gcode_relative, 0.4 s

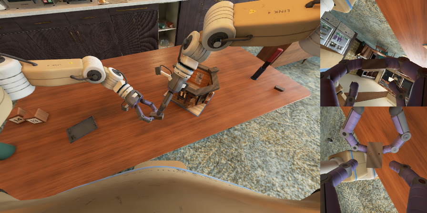R 336 -6 225, -34 43 -83, 85 -23 -47, 55, tips 0 -36 146, 0 35 147. L 319 22 177, -47 -73 -50, 85 -23 -47, 28, tips 0 23 129, 0 -22 130. Base. Head 0 55. Camera 96 1 582, 57 0 -82, 0 -100 0

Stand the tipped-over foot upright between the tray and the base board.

T1 G91 G1 X-1.6 Y3.3 Z-6.3 A-0.5 B0.6 C-0.5 S54.9
T2 G91 G1 X0.0 Y0.0 Z0.0 A0.0 B0.0 C0.0 S13.5
